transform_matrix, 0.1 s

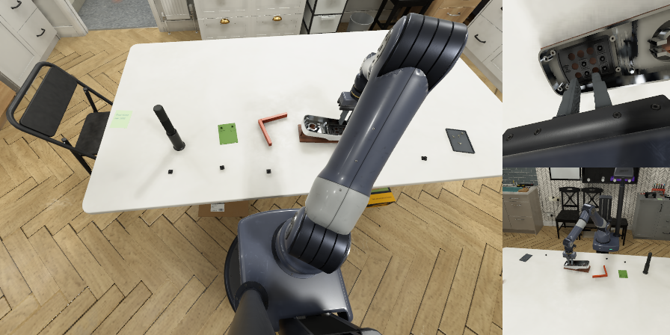R 500 -276 63, -7 1 -100, 12 99 1, 21. Base. Camera 5 146 676, 46 -4 -88, -10 -100 0
matrix: -0.990 0.124 -0.073 0.500 0.123 0.992 0.014 -0.276 0.075 0.005 -0.997 0.063; gripper: 0.021
base: 0.000 0.000 0.000

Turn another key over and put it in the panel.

matrix: -0.989 0.125 -0.074 0.500 0.124 0.992 0.015 -0.276 0.076 0.006 -0.997 0.069
